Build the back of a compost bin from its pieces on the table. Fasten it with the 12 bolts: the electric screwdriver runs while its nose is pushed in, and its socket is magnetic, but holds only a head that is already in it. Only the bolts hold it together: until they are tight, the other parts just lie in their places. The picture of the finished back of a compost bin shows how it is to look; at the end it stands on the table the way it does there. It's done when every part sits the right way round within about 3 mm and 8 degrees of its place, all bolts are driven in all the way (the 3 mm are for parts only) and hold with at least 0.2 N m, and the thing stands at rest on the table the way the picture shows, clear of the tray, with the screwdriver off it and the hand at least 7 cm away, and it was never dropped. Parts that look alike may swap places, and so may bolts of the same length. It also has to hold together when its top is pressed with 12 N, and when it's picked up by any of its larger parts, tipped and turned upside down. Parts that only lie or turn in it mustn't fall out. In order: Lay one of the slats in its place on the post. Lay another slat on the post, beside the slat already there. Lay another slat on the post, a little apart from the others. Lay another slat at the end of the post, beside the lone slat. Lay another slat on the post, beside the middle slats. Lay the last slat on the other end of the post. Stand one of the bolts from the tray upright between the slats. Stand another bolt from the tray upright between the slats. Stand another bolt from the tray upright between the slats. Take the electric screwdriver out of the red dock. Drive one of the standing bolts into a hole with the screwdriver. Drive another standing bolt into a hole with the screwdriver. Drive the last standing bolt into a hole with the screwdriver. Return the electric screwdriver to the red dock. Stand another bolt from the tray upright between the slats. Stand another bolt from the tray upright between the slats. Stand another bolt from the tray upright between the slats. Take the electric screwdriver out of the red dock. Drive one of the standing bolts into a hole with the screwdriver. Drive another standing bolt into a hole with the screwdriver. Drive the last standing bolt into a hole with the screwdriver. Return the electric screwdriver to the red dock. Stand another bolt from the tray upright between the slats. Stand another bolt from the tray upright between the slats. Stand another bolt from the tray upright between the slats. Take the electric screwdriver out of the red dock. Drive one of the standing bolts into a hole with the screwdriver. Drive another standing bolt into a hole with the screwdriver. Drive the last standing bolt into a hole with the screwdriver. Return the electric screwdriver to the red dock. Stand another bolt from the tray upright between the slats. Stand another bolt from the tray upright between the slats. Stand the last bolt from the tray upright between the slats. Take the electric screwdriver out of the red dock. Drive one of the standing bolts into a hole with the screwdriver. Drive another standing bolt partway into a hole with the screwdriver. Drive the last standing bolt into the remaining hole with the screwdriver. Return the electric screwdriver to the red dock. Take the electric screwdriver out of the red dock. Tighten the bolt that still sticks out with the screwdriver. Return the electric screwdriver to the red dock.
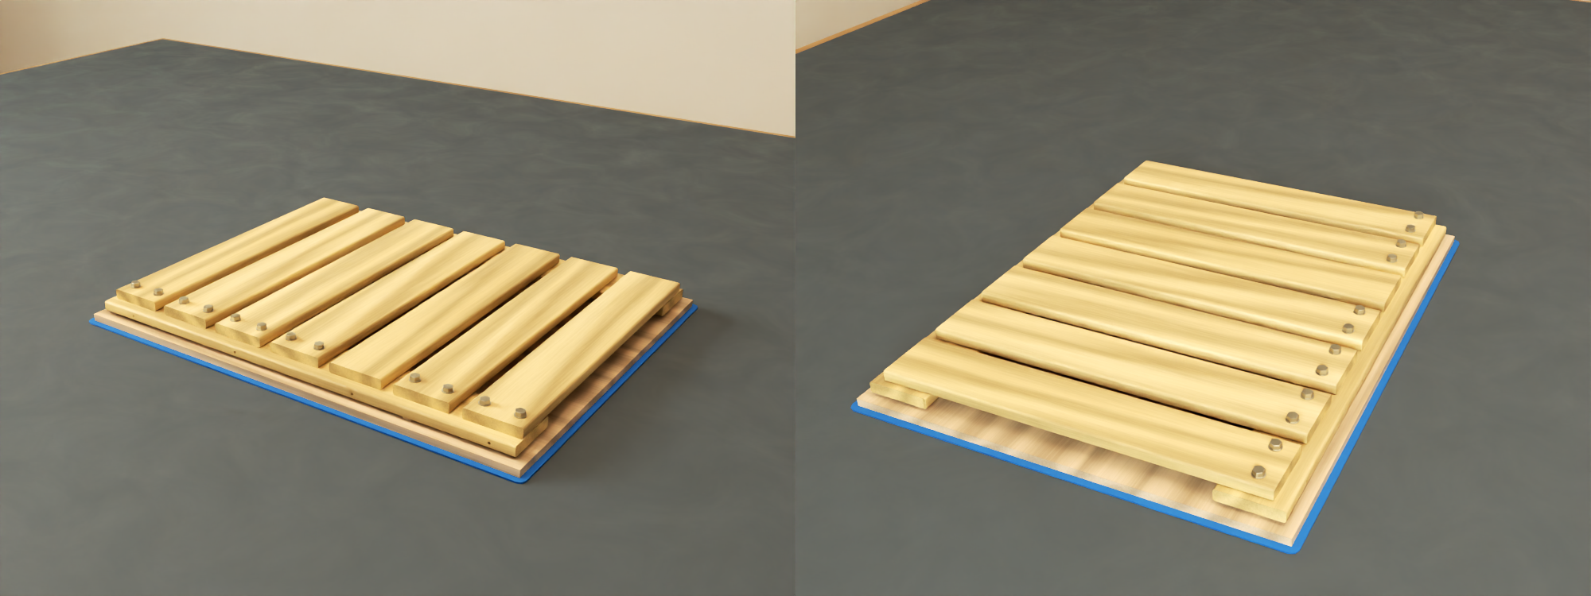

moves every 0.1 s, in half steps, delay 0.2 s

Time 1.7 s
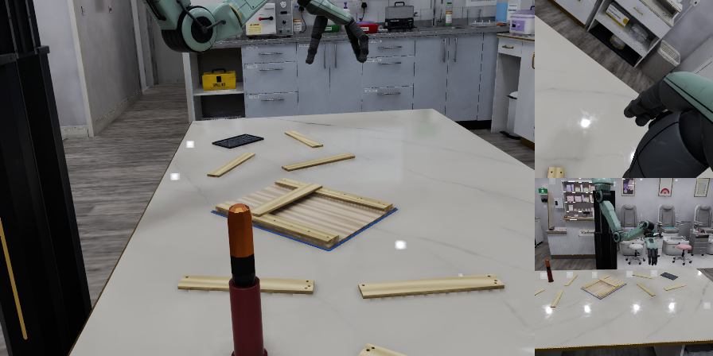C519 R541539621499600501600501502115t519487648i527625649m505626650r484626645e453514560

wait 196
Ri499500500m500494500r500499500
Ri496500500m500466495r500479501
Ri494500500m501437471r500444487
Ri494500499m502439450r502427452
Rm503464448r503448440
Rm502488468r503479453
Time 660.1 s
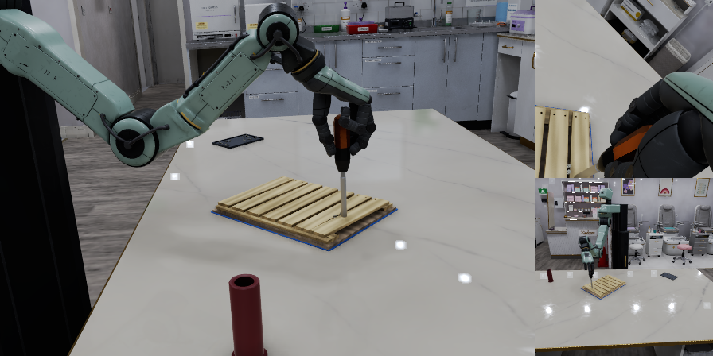C519 R530569502499600501596500527019t520537648i531574650m508576650r486551567e434561504

hold
R500500500
hold
hold
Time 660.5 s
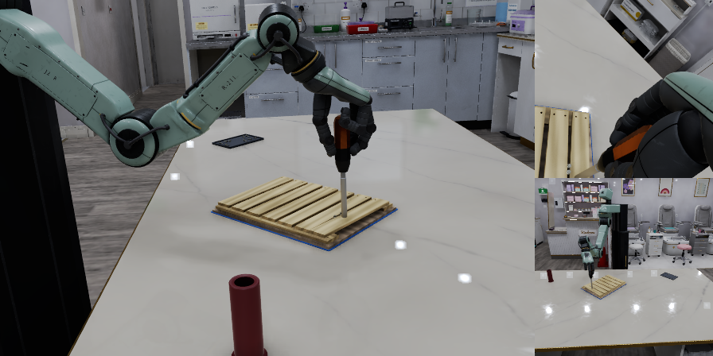C519 R530569502499600501596500527019t520537648i531574650m508576650r486551567e434561504

hold
hold
hold
hold
hold
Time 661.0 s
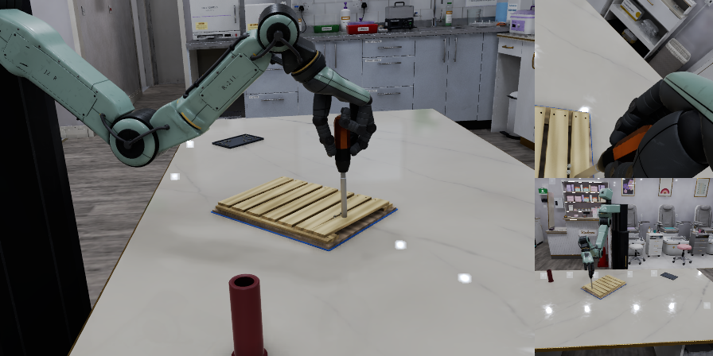C519 R530569502499600501596500527019t520537648i531574650m508576650r486551567e434561504

hold
hold
hold
hold
hold
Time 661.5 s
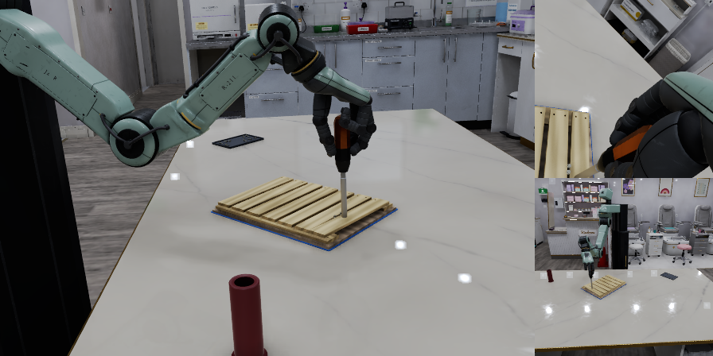C519 R530569502499600501596500527019t520537648i531574650m508576650r486551567e434561504

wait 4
Rt502537485
hold
hold
hold
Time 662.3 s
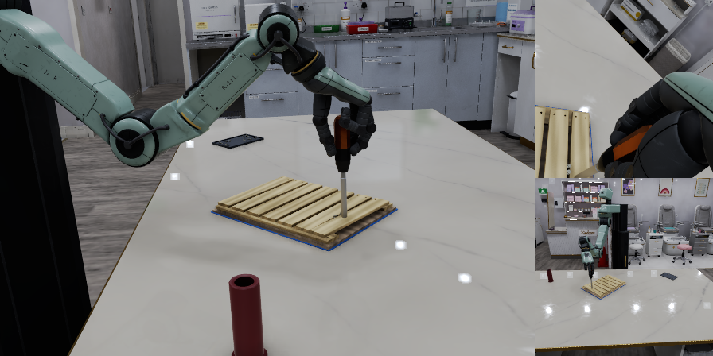C519 R530569502499600501596500527019t520537648i531573650m508576650r486551567e434561504

hold
hold
R496498501
R491498504
R490498507
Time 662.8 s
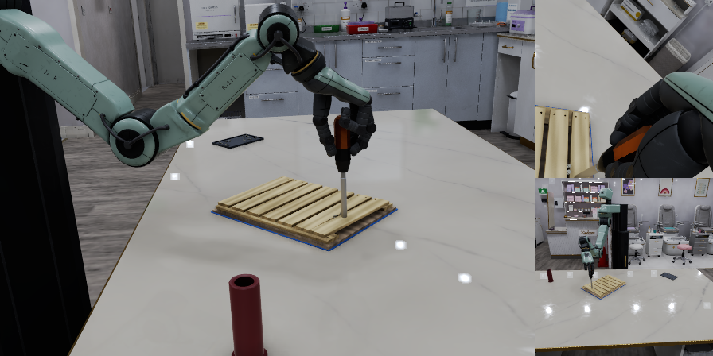C519 R530569502499600501596500527019t519536648i531573650m508576650r486551567e434561504

R489498508
R488498507
R487498502
R489498496
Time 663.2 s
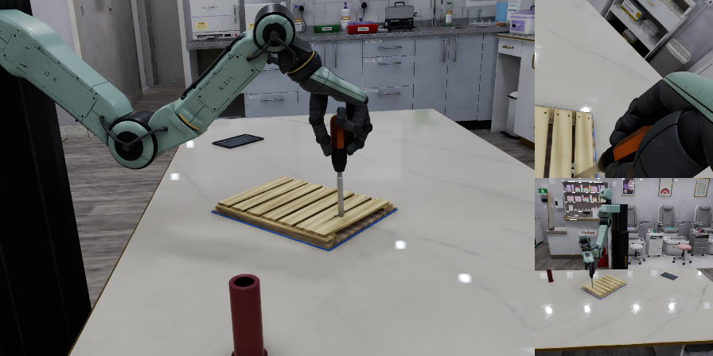C519 R528569503500600501596500527019t519536648i531573650m508576650r486551567e432563505

R490498490
R491496492t504538485
R494490495
R499482496
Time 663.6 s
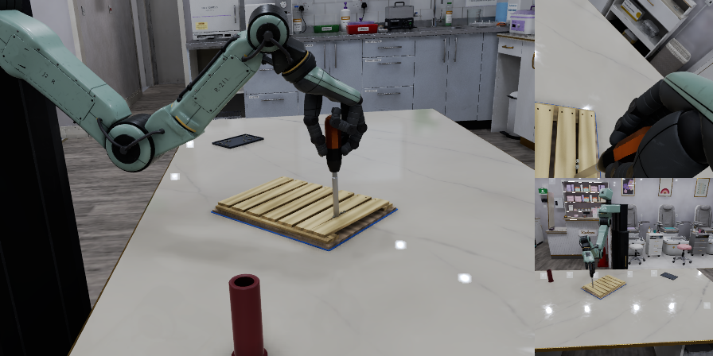C519 R525569502499600501596500527019t519536648i531573650m508576650r486551567e431564504

R502476496t504538484
R503472490
R502470486
R502476489m499479489
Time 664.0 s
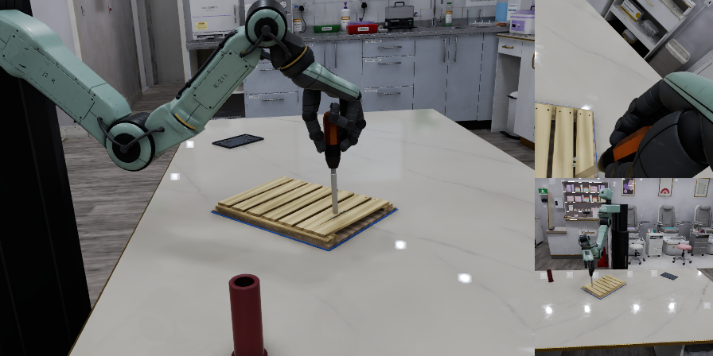C519 R525566501499600501596500527019t519536648i531573650m508576650r486551567e433561503

hold
R500496500
Rm499479490
hold
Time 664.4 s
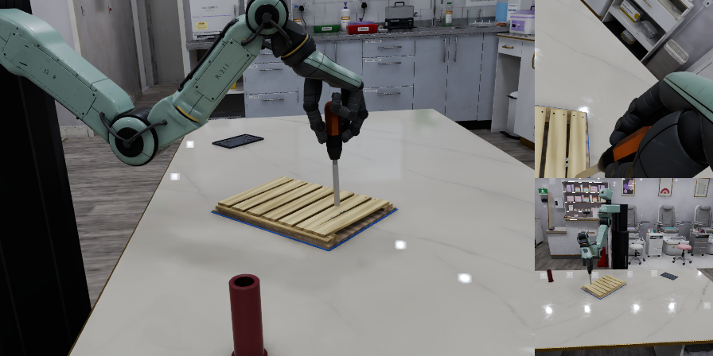C519 R526562499499600501596500527019t519536649i531573649m508576649r486551567e435560502

hold
hold
hold
hold
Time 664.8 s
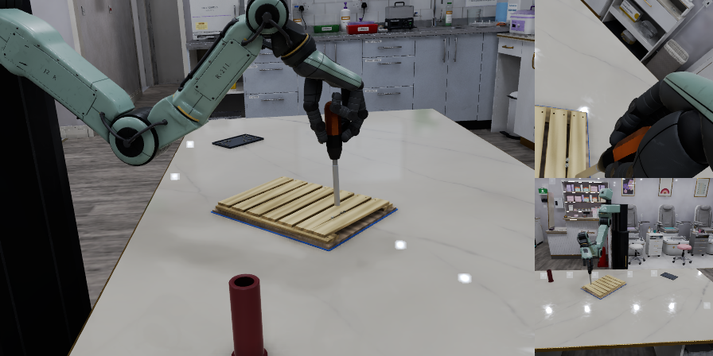C519 R526562500499600501596500527019t519536649i531573649m509576649r486551567e435560502

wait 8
Rt505538484
hold
hold
Rt504538484i497482493
hold
hold
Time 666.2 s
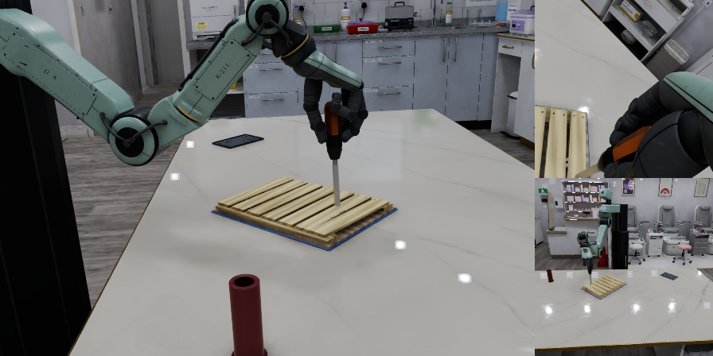C519 R526562500499600501596500527019t520536649i531573650m509576649r486551567e435560502

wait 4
R497502502498500501500
R494512509498500504500
R494520512498500504500
R496520508498500504500
R496516505
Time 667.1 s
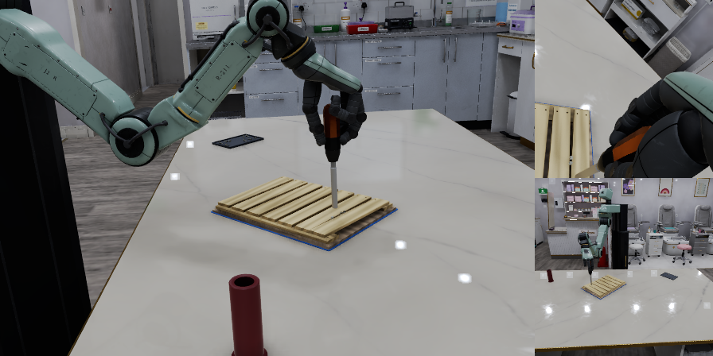C519 R525565501497600500596503527019t520536649i531573650m509576649r486551567e434561503

R497510502
R497504500
hold
R500500500
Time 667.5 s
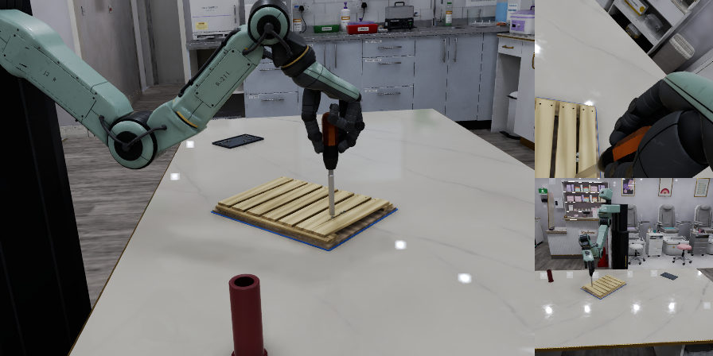C519 R524568502496600500596504527019t520536649i531573650m509576649r486551567e433562504

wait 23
Ri497483493
hold
hold
hold
hold
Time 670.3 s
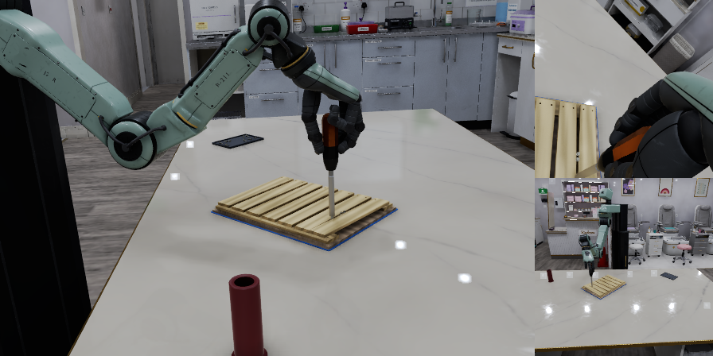C519 R524568502496600500596504527019t520536649i531573649m509576649r486551567e433562504

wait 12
R500502500
R500506500
R498506501
hold
hold
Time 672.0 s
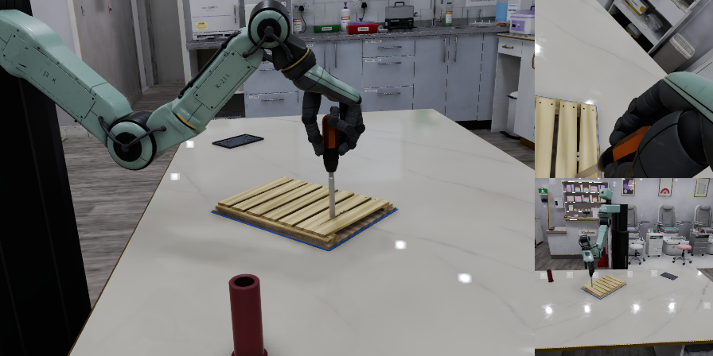C519 R524569502496600500596504527019t520536649i531573649m509576649r486551567e432563504

R500498500
hold
hold
hold
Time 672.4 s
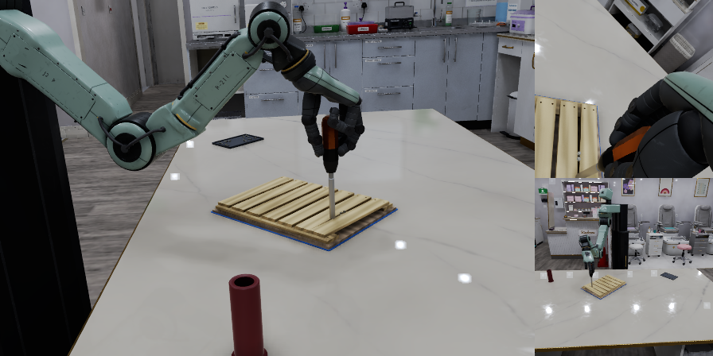C519 R524569502496600500596504527019t520536649i531573649m509576649r486551567e432563504

hold
hold
R500500500
hold
R500502500
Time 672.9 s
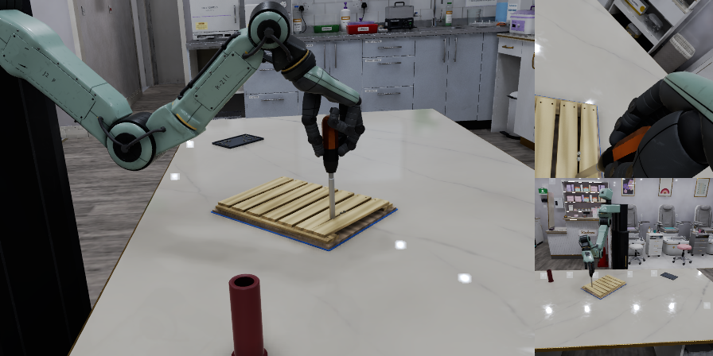C519 R524569502496600500596504527019t520536649i531573649m509576649r486551567e432563504

R500504500
hold
R497504500
R497506500
hold
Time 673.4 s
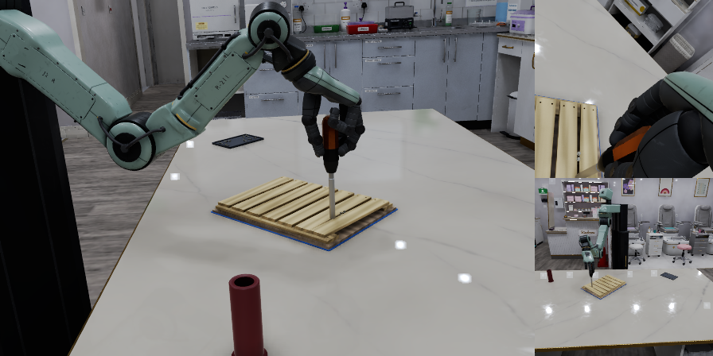C519 R524569502496600499596504527019t520536649i531573649m509576649r486551567e432563504

R500506500
R500508500
hold
R500508500
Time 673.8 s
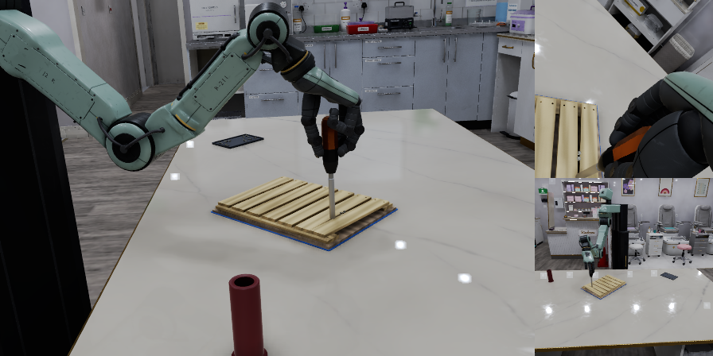C519 R524570502496600499596504527019t520536649i531573649m509576649r486551567e432563504

Rt505539484
R500508500500500503500
hold
R500504500
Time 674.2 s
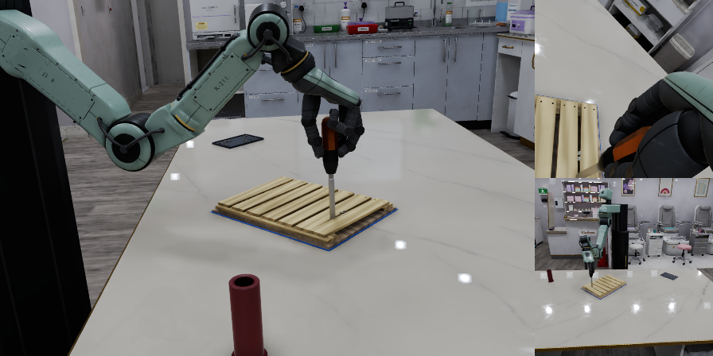C519 R524570502496600499596504527019t520536649i531573649m509576649r486551567e432563504

R500498500
R501494502
R505496506
R506492508
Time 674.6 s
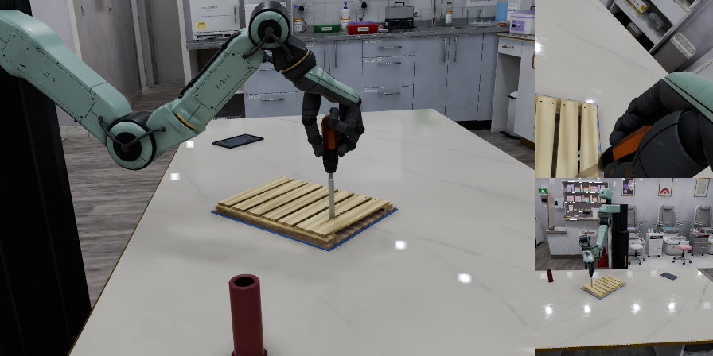C519 R524569502495600499596505527019t521536649i531573649m509576649r486551567e433562504

R503486508
R502478506
R501472502
R506472498
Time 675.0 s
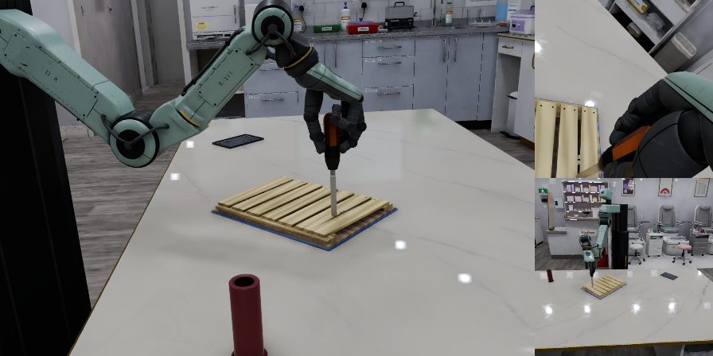C519 R525567503495600499596505527019t521536649i531573649m509576649r486551567e434561505

R514476495
R514484495t503539484
R508490497
hold
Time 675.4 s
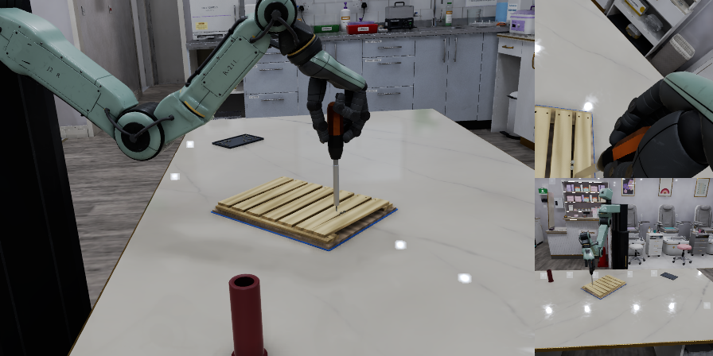C519 R528562503495600499596505527019t521536649i531573649m509576649r486551567e437557504

hold
hold
hold
hold
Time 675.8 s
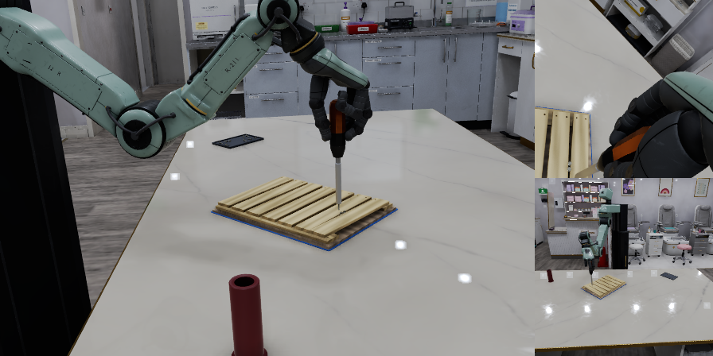C519 R528562503495600499596505527019t521536649i531573649m509576649r486551567e438557504

hold
hold
hold
hold
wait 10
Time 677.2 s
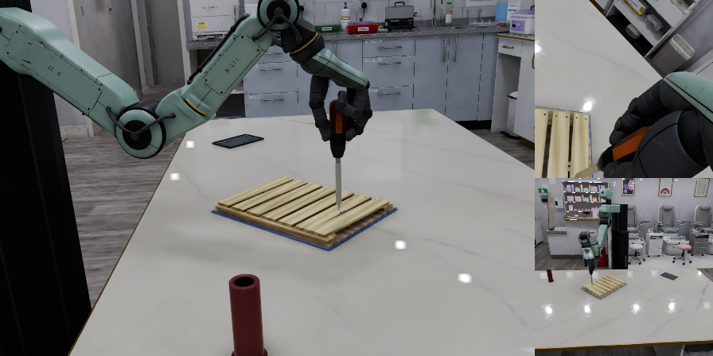C519 R528562503495600499596505527019t521536649i531573649m509576649r486551567e438557504

hold
hold
hold
Ri497484494
hold
Rt502539484
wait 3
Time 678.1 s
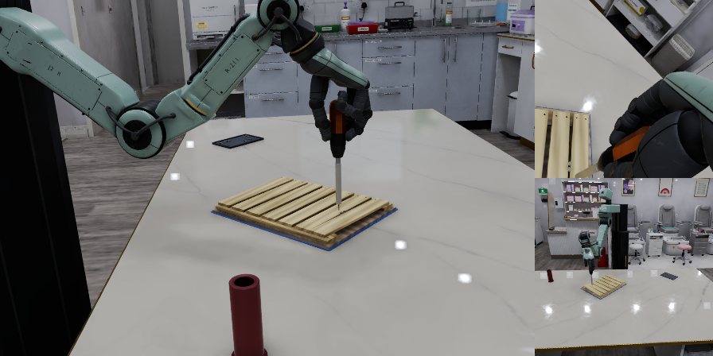C519 R528562503495600499596505527019t520536649i531573649m509576649r486551567e438557504

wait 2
R498496501
R498486501e497488500
R500468500e499470498
R499452498e499456498
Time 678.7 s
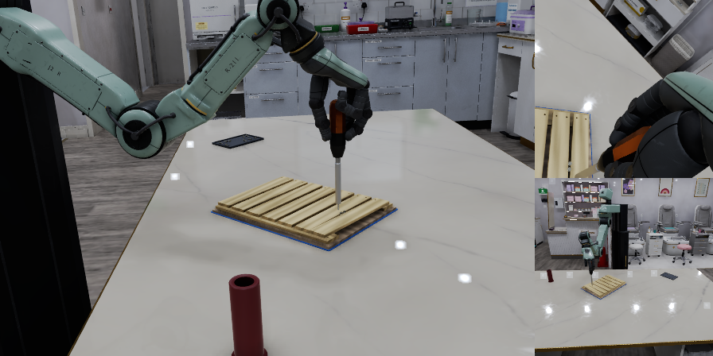C519 R528561503495600499596505527019t520536649i531573649m509576649r486551567e437556504

R499446498e499448498
R500442500t503539484e497444500
R500444500e496442501
R498452501e494448502
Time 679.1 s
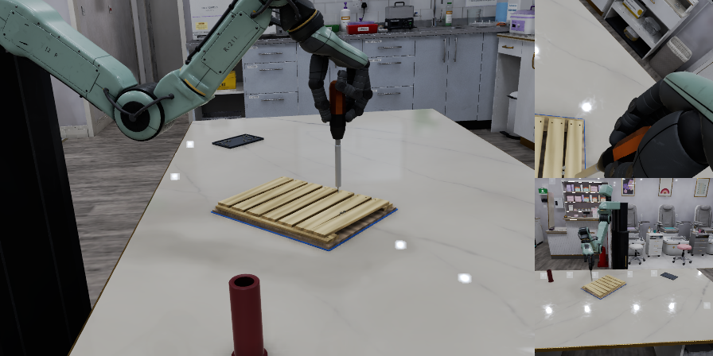C519 R528549502495600499596505527019t520536649i531573649m509576649r486551567e438545504

R498464501e491458502
R500480500
hold
hold
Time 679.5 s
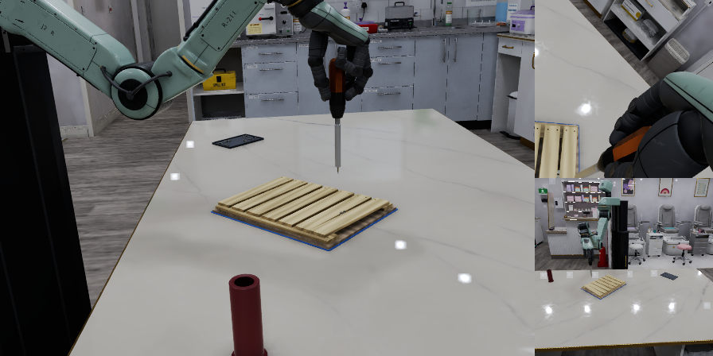C519 R528542503495600499596505527019t520536649i531573649m509576649r486551567e438537504

hold
Rt504539484
hold
hold
